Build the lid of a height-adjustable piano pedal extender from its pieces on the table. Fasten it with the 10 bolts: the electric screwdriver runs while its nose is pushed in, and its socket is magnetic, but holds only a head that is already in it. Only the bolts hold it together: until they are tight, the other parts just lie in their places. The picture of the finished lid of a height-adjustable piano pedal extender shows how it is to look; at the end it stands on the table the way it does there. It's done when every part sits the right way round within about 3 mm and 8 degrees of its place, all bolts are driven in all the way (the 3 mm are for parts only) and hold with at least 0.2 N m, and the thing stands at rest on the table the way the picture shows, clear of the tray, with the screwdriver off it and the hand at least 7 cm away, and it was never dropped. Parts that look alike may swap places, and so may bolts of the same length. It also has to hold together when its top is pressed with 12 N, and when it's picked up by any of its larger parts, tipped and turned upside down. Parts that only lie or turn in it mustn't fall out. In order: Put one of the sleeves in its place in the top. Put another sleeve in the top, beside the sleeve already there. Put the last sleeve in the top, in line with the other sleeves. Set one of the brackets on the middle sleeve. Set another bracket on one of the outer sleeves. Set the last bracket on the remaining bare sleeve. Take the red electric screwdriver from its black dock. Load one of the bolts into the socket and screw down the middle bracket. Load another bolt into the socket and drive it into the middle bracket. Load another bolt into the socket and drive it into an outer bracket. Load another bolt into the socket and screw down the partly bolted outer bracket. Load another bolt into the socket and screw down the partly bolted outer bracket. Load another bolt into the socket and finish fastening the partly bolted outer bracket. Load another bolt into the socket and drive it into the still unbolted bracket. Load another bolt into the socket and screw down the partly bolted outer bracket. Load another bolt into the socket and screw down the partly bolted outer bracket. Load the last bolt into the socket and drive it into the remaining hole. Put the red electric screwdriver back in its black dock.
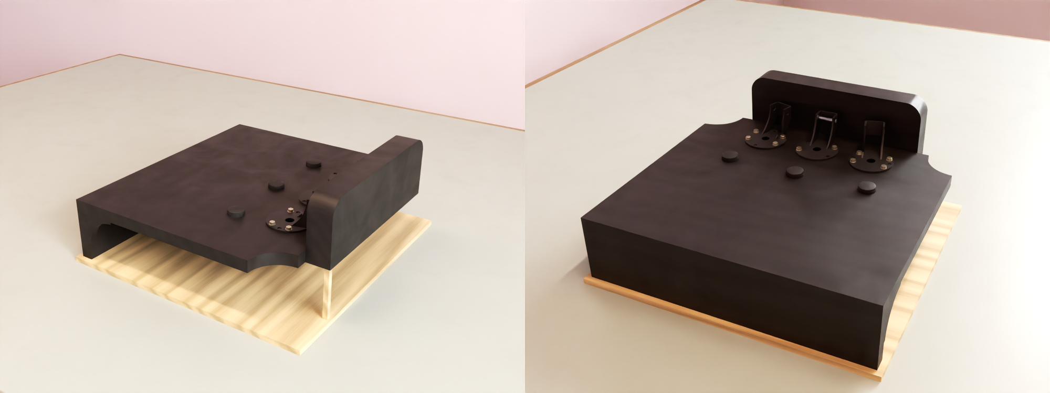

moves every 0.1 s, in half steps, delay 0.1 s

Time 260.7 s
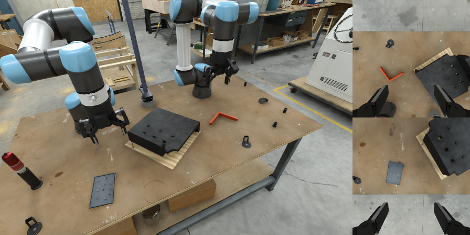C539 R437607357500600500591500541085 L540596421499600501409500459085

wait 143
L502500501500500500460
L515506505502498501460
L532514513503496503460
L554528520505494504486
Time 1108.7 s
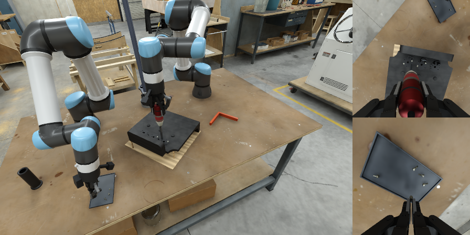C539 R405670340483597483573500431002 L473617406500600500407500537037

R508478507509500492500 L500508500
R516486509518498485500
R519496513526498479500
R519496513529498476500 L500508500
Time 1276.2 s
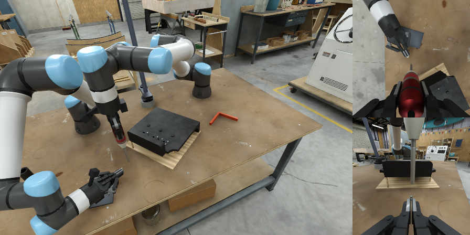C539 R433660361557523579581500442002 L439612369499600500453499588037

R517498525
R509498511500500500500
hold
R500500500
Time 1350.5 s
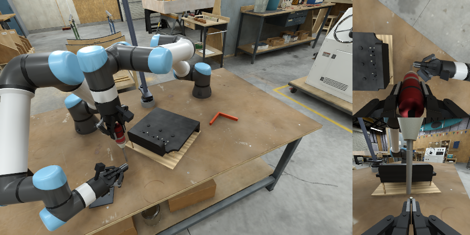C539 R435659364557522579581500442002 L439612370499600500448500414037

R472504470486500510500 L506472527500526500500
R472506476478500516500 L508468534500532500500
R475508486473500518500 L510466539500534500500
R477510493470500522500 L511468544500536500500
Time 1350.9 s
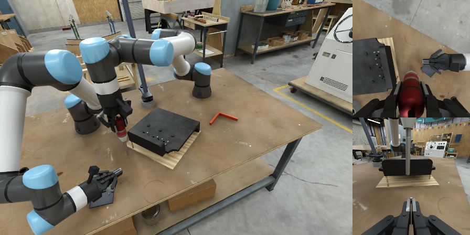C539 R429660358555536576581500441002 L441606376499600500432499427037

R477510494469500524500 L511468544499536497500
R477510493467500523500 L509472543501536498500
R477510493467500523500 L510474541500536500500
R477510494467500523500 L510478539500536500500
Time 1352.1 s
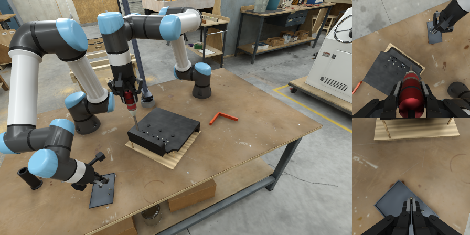C539 R413667353521593529581500441002 L448596403500600500400500502037

R477508494467500523500 L508502539501534498500
R479508493469498524500 L508502539500534500500
R480508496472498522500 L508504534500530500500
R484508497475500517500 L506504525500524500500
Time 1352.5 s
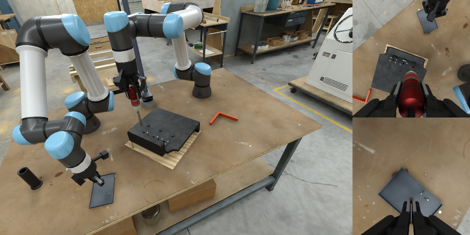C539 R409669352505600507581500442002 L450597411500600500404500527037

R488514498484500511500 L504502518501516498500
R492518499489500507500 L503500511500510500500
R497516501494500504500 L501498504500504500500
R499512502
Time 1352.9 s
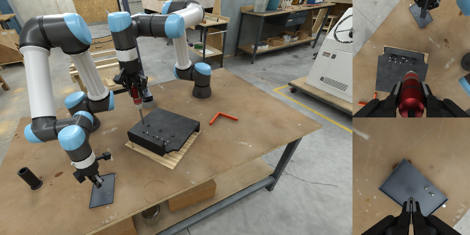C539 R406672352498600496581499441002 L450598415500600500407500538037

R500508500 L500498500
R500508500
R502508501
R502508501
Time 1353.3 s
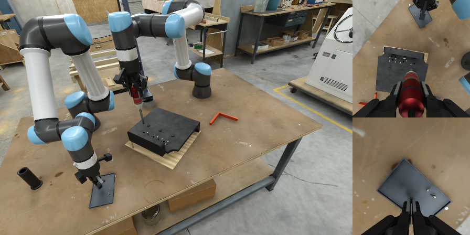C539 R406674352497600496581500441002 L450598415500600500407500538037

R500508500
R500508500
R501508498
R501506498
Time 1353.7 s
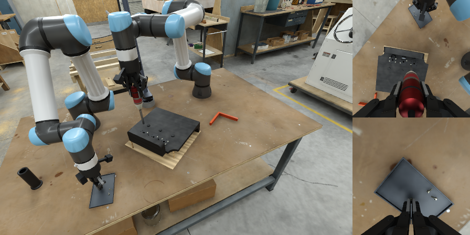C539 R406675352497600496581500441002 L450598415500600500407500538037

hold
hold
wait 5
R500500500500500500503
hold
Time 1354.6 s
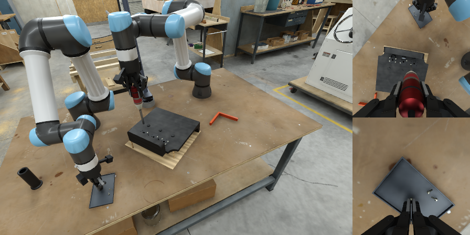C539 R406676351497600496581500441002 L450598415500600500407500538037

R500498500
R500490500
R501482503
R501476503
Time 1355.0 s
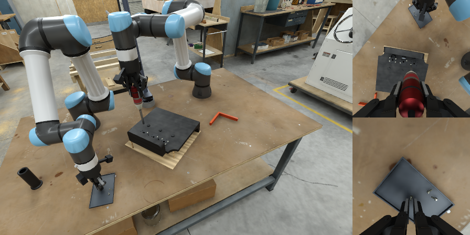C539 R406674351497600496581500441008 L450598415500600500407500538037

R501474503
R500476500
R500482500
hold
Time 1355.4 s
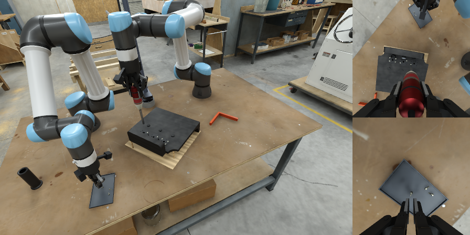C539 R407669352497600496581500441008 L450598415500600500407500538037

hold
hold
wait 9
R500502500
R500506500497500503500
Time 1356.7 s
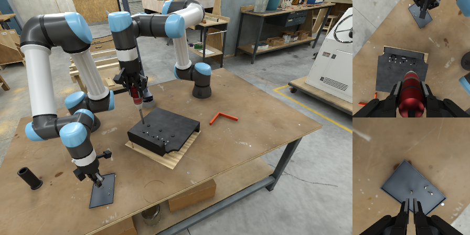C539 R407669352497600496581500441008 L450598415500600500407500538037

R500510500494500504500
R500512500494500504500
R500508500
R502504501
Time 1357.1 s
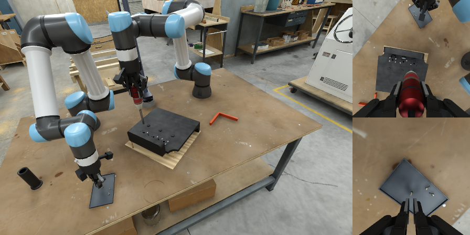C539 R406671352494600493581500441008 L450598415500600500407500538037

R502502501498500499500
R500500500
hold
hold
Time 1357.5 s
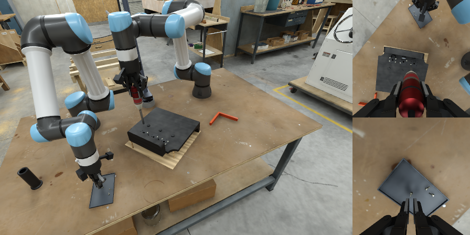C539 R407671352495600492581500441008 L450598415500600500407500538037

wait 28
R499504502500506500500
R497506501500512500500
R496508501500516500500
R494508498500520500500
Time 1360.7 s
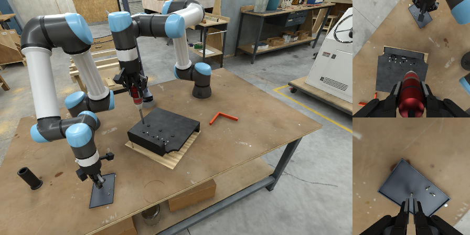C539 R406672352494600492576500435008 L450598415500600500407500538037

R497510497500522500500
R499508497500520500500
R498506499500516500500
R497506501500512500500
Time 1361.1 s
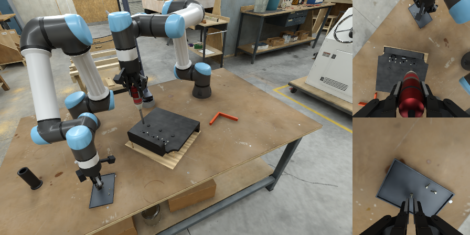C539 R406674352493600493566500425008 L450598415500600500407500538037

R497506501
R498506499
R501506498
R501506498
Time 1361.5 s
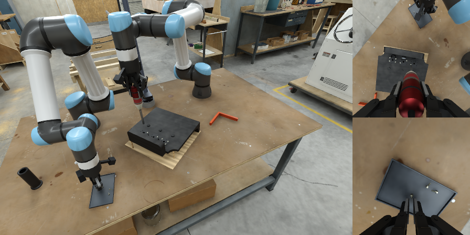C539 R405675352493600494564500423008 L450598415500600500407500538037

hold
R498502499
R500502500
hold
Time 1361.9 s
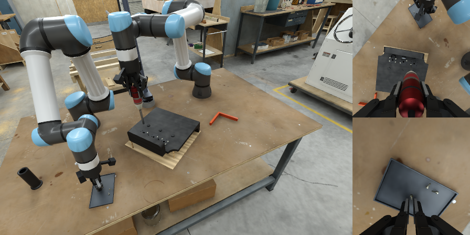C539 R405676351493600494564500423008 L450598415500600500407500538037

R500502500
R500504500
R500506500
R500504500
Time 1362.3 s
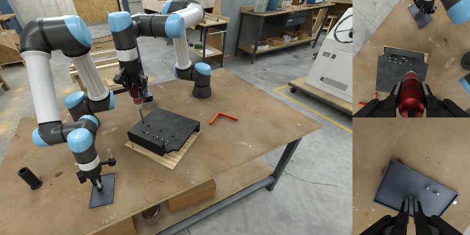C539 R405677351493600494564500423008 L450598415500600500407500538037

R500500500
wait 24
R500500500503500497500
R500500500506500494500
hold
hold
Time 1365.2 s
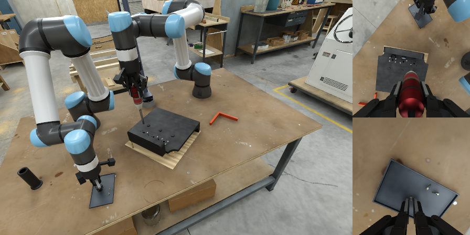C539 R405677351496600496564500423008 L450598415500600500407500538037

R502500501501500498500
hold
R500500500
hold
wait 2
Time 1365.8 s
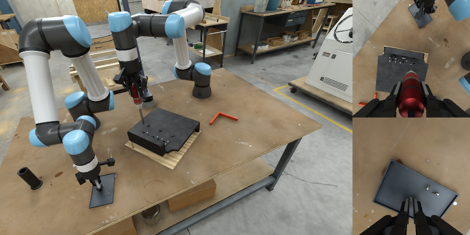C539 R405677352496600497564500423008 L450598415500600500407500538037

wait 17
R500498500496500505500
R500498500492500510500
R500498500493500508500
hold
hold
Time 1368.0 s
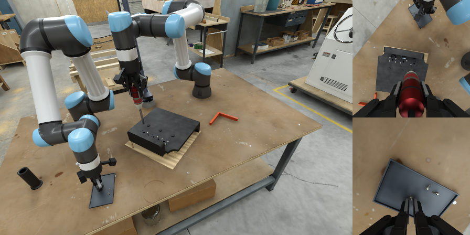C539 R405676351491599493564500423008 L450598415500600500407500538037

hold
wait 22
R502500501499500502500
R502500501496500505500
R501500503494500506500
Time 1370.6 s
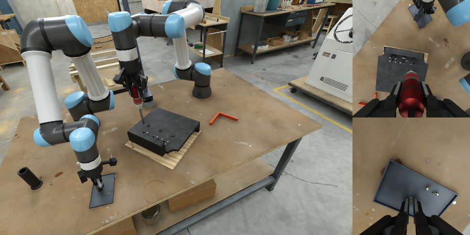C539 R406676352490599491564500423008 L450598415500600500407500538037

hold
R500500500
hold
hold
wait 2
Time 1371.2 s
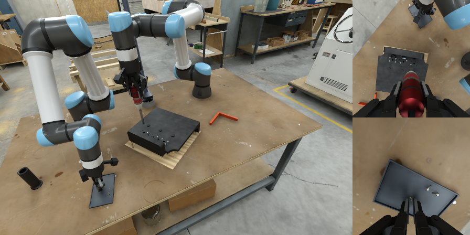C539 R406676352488599490564500423008 L450598415500600500407500538037

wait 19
R500500500500500500492
hold
hold
hold
hold
hold
hold
hold
R500500500500500500506
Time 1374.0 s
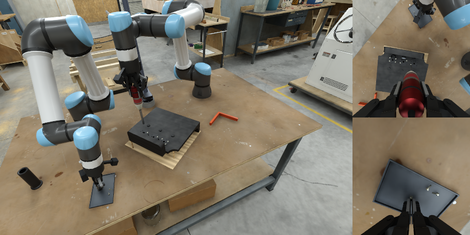C539 R406676352488599490564500423002 L450598415500600500407500538037

hold
hold
hold
R500496500
R502486501
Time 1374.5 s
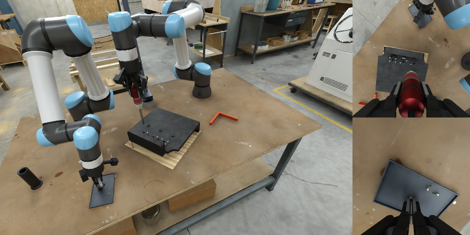C539 R406676352488599490564500423002 L450598415500600500407500538037

R503476503
R503474503
R501480503
hold
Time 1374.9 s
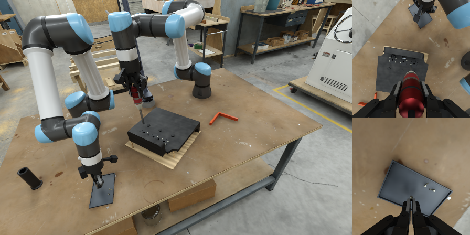C539 R406671352488599490564500423002 L450598415500600500407500538037

R500498500
hold
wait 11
R502492501503500499500 L498496493500504500500
R504480499505500497500 L494492479500508500500
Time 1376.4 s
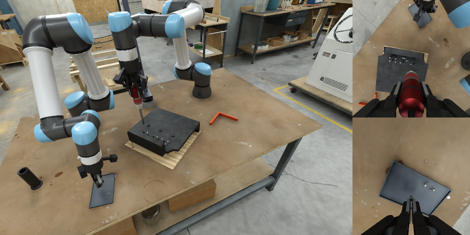C539 R406671352488599490564500423002 L450598414500600500408500539037

R510476501511498491500 L490490461500516500500
R516486503518496483500 L485490444500526500500
R520494504525496477500 L481494431500532500500
R522496505528496473500 L479500422500534500500
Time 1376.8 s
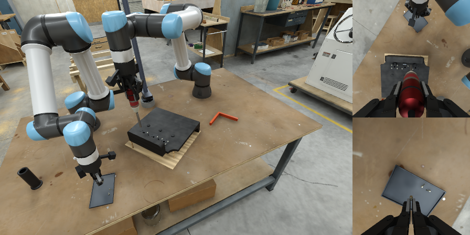C539 R409667353499600502566502425002 L447596403500600500416500554037

R522494505530496472500 L480510420500534500500
R520494504530494472500 L482520420500534500500
R520494504530494474500 L482530420499536502500
R520496504530496474500 L479538422497534501500
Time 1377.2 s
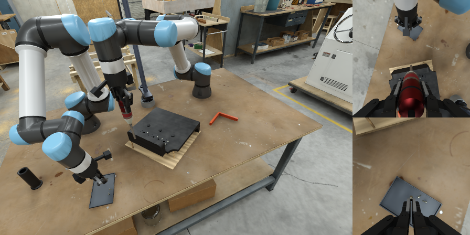C539 R414666354518596523569504428002 L443600385499600500433499575037

R520496504530496474500 L482542427498532499500
R520494504530494472500 L483544436500528500500
R522494505528494471500 L489536450499520502500
R522494505530496474500 L492526466497514501500
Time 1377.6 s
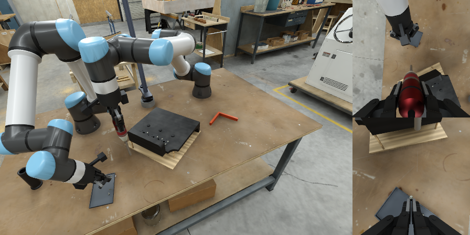C539 R419664355534584543573505432002 L439609372499600500450499586037

R520494504530496474500 L496512482498508499500
R522494505530494472500 L498504493
R522494505530494472500
R520494504530496474500
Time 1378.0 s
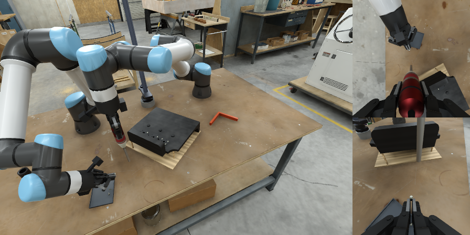C539 R423663356547565560576504436002 L439611369499600500453500588037

R520492504530496474500
R522492505530494472500
R521492507530494472500
R519492506530496474500
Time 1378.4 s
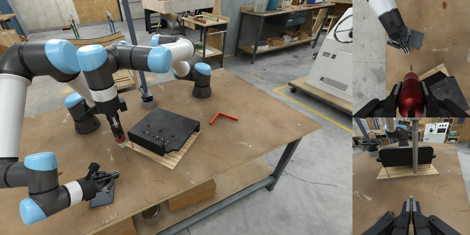C539 R428661357555542573579502439002 L439611369499600500453500588037

R522492511526496477500
R525494525521496482500
R527496532513498487500
R524496529
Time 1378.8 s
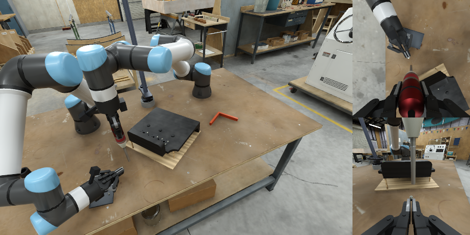C539 R433659362557523579581500441002 L439611369499600500453500588037

R518496523
hold
hold
hold
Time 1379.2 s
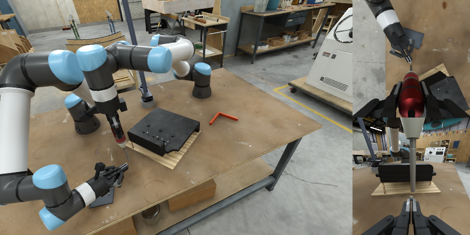C539 R435659365557523579581500441002 L439611369499600500453500588037

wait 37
R500500500502500501508
R504502501505500497500
R505504504508500494500
R506504506511500491500
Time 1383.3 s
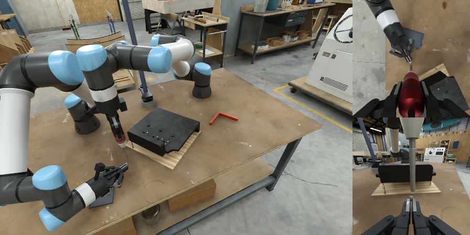C539 R436659365558520579581501441003 L439611369499600500453500588037

R506504506516500489500
R507502504517498487500
R507502504516500489500
R507500504513500492500
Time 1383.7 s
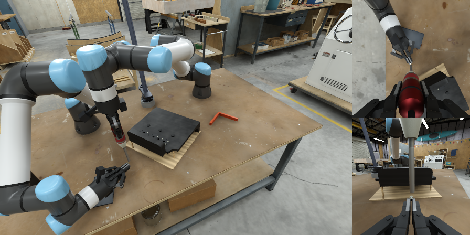C539 R437660366558507581581500442003 L439611369499600500453500588037

R505500504511500493500
R501500503
R499500502
R499498502
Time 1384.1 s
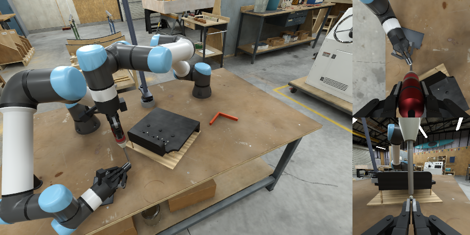C539 R438660367559500581581500441003 L439611369499600500453500588037

R500496500
R500496500
R500496500
R500496500
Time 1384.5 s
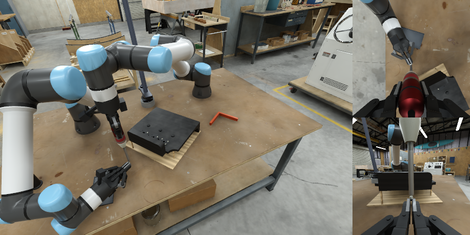C539 R438659367559500581581501441003 L439611369499600500453500588037

R500494500
hold
hold
hold
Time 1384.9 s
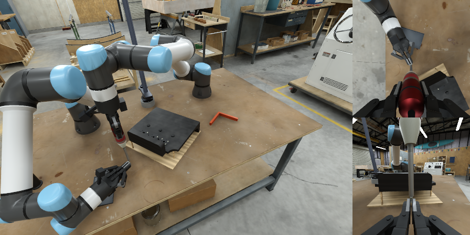C539 R438658367559500581581501441003 L439611369499600500453500588037

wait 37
R504500501500500500497
R509500505
R507498504
R497498501
